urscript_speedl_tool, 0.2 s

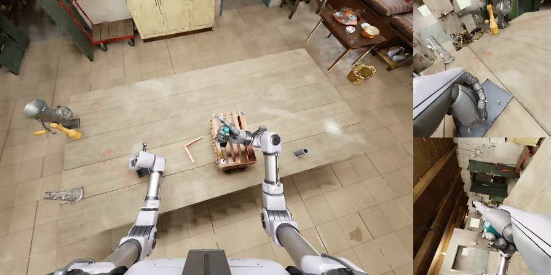R 39 505 196, -73 -44 -52, -64 19 75, 0, tips 68 94 79, 21 32 69, 5 29 62, -10 28 60, -27 39 71. L -394 833 175, 1 98 21, 98 -5 17, 0, tips 16 -40 108, 21 -51 110, 5 -44 67, -12 -41 60, -27 -38 55. Base. Head 0 69. Camera 869, 0 93 36, 100 0 0

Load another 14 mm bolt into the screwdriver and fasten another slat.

speedl(in_tool([0.037, 0.001, 0.017, 0.11, -0.01, -0.12]), a=5) # right
rq_move(254) # right
set_thumb([0.000, 0.000, 0.000]) # right
set_index([0.000, 0.000, 0.000]) # right
set_middle([0.000, 0.000, 0.000]) # right
set_ring([0.000, 0.000, 0.000]) # right
set_little([0.000, 0.000, 0.000]) # right
speedl(in_tool([0.008, 0.147, -0.062, -0.70, -0.09, 0.54]), a=5) # left
rq_move(254) # left
set_thumb([0.000, 0.000, 0.000]) # left
set_index([0.000, 0.000, 0.000]) # left
set_middle([0.000, 0.000, 0.000]) # left
set_ring([0.000, 0.000, 0.000]) # left
set_little([0.000, 0.000, 0.000]) # left
set_base([0.000, 0.000, 0.00])
set_head([0.00, 0.00])
